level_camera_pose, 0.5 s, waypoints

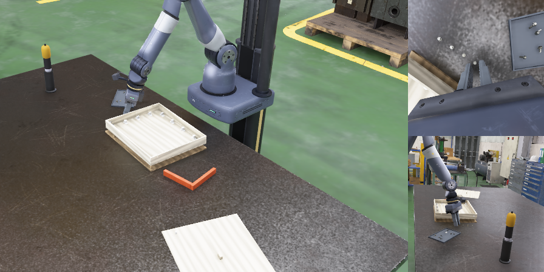R -265 1046 1796, -29 96 -2, -6 0 100, 16. Base. Camera 1062, 3 54 84, 100 -5 0
R434761699471596498494500600016 B500500500

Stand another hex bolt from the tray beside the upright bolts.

R434755702478597496513507599020
